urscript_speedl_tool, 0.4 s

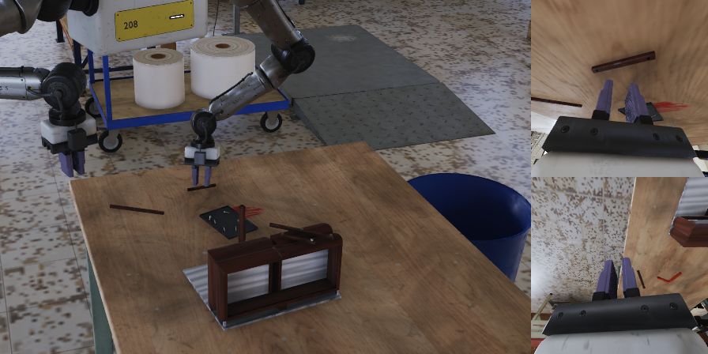R -367 755 1469, 0 100 0, 81 0 59, 12. L -161 1134 2134, -3 97 -26, 99 0 -11, 23. Base. Camera 1174, 1 46 89, 100 -2 0

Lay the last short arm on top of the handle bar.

speedl(in_tool([0.000, 0.000, 0.000, 0.00, 0.00, 0.02]), a=5) # right
rq_move(223) # right
speedl(in_tool([0.018, 0.000, -0.003, 0.07, 0.13, 0.56]), a=5) # left
rq_move(192) # left
set_base([0.000, 0.000, 0.000])
